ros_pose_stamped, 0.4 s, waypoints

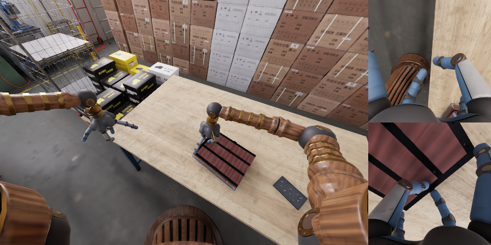R 600 -154 67, 0 0 -100, 67 74 0, 13, tips 0 -16 179, 125 0 172, 0 17 179, -125 0 172. L 569 436 166, -1 1 -100, 95 31 0, 28, tips 0 24 179, 146 0 157, 0 -24 179, -146 0 157. Base. Head 0 50. Camera 114 2 834, 64 0 -77, 0 -100 0
right_pose: {position: {x: 0.6001, y: -0.1541, z: 0.0665}, orientation: {x: -0.360, y: -0.933, z: 0.000, w: 0.001}}
right_gripper: {position: 0.0127}
right_thumb: {thumb_x: 0.0000, thumb_y: -0.0156, thumb_z: 0.1787}
right_index: {index_x: 0.1251, index_y: -0.0001, index_z: 0.1722}
right_middle: {middle_x: -0.0001, middle_y: 0.0167, middle_z: 0.1787}
right_ring: {ring_x: -0.1249, ring_y: -0.0001, ring_z: 0.1721}
left_pose: {position: {x: 0.5695, y: 0.4356, z: 0.1661}, orientation: {x: -0.589, y: -0.808, z: -0.001, w: 0.004}}
left_gripper: {position: 0.0277}
left_thumb: {thumb_x: 0.0000, thumb_y: 0.0238, thumb_z: 0.1787}
left_index: {index_x: 0.1456, index_y: -0.0001, index_z: 0.1575}
left_middle: {middle_x: -0.0004, middle_y: -0.0235, middle_z: 0.1786}
left_ring: {ring_x: -0.1456, ring_y: -0.0001, ring_z: 0.1572}
base: {forward: 0.0000, left: 0.0000, turn_left: 0.000}
head: {pan: 0.001, tilt: 0.874}

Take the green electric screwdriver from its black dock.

right_pose: {position: {x: 0.6018, y: -0.1526, z: 0.0961}, orientation: {x: -0.361, y: -0.933, z: 0.000, w: 0.001}}
right_gripper: {position: 0.0219}
right_thumb: {thumb_x: 0.0000, thumb_y: -0.0227, thumb_z: 0.1787}
right_index: {index_x: 0.1428, index_y: -0.0001, index_z: 0.1602}
right_middle: {middle_x: -0.0001, middle_y: 0.0219, middle_z: 0.1784}
right_ring: {ring_x: -0.1430, ring_y: -0.0001, ring_z: 0.1600}
left_pose: {position: {x: 0.5695, y: 0.4357, z: 0.1661}, orientation: {x: -0.590, y: -0.807, z: 0.000, w: 0.004}}
left_thumb: {thumb_x: 0.0000, thumb_y: 0.0239, thumb_z: 0.1787}
left_index: {index_x: 0.1451, index_y: -0.0001, index_z: 0.1581}
left_middle: {middle_x: -0.0004, middle_y: -0.0236, middle_z: 0.1786}
left_ring: {ring_x: -0.1451, ring_y: -0.0001, ring_z: 0.1578}
base: {forward: -0.0001, left: 0.0001, turn_left: 0.000}
head: {pan: -0.002, tilt: 0.875}
